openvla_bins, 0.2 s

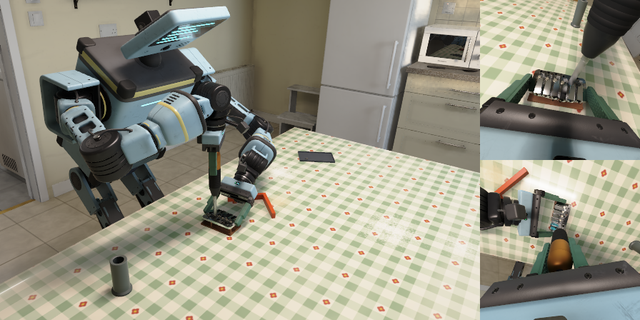R -73 22 1101, -2 91 41, -10 41 -91, 34. L -53 167 1167, -48 75 -46, -84 -24 48, 104. Base. Camera 1429, 3 -91 -41

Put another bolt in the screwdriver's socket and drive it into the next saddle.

126 127 129 125 129 125 0 128 128 128 128 128 128 229 128 128 128
